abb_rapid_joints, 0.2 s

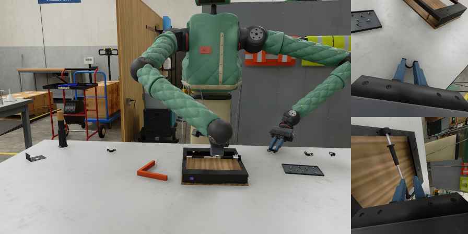R joints 74 12 -103 60 -57 107 -43, 742 8 99, -82 -5 -57, -57 -1 82, 21. L joints 26 79 -81 128 -15 -18 69, 474 310 21, 56 -52 -64, -68 -73 0, 21. Torso joints 778. Camera 1870 -37 475, -97 -10 -21, -10 99 0
T_ROB_R: MoveAbsJ [74.3,12.3,-103.2,60.4,-56.7,107.2,-42.9], vmax, fine, tool0;
T_ROB_R: g_MoveTo 20.6;
T_ROB_L: MoveAbsJ [26.1,79.0,-80.9,128.1,-14.9,-18.2,68.9], vmax, fine, tool0;
T_ROB_L: g_MoveTo 21.0;
Set_torso [778.1];

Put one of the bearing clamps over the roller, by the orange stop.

T_ROB_R: MoveAbsJ [75.3,16.2,-103.9,65.3,-56.7,106.1,-37.4], vmax, fine, tool0;
T_ROB_L: MoveAbsJ [30.1,80.5,-82.5,131.0,-6.3,-19.1,66.5], vmax, fine, tool0;
T_ROB_L: g_MoveTo 0.2;
